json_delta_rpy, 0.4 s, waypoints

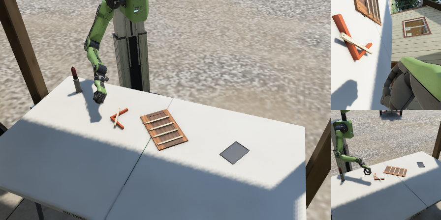R 544 -501 114, 24 -68 -69, 96 24 10, 0, tips 17 39 107, 19 52 108, 7 43 68, -10 41 60. Base. Camera 1933 -730 1197, -68 35 -65, 46 89 -1

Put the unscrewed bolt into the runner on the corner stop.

{"arm": {"position": {"x": 10.5, "y": 48.2, "z": -27.3}, "rotation": {"roll": -5.1, "pitch": 5.2, "yaw": 8.7}, "thumb": {"thumb_x": 0.6, "thumb_y": 1.8, "thumb_z": -1.4}, "index": {"index_x": 0.5, "index_y": -2.9, "index_z": -2.0}, "middle": {"middle_x": 0.0, "middle_y": 0.0, "middle_z": 0.5}, "ring": {"ring_x": 0.0, "ring_y": 0.0, "ring_z": -0.1}}}
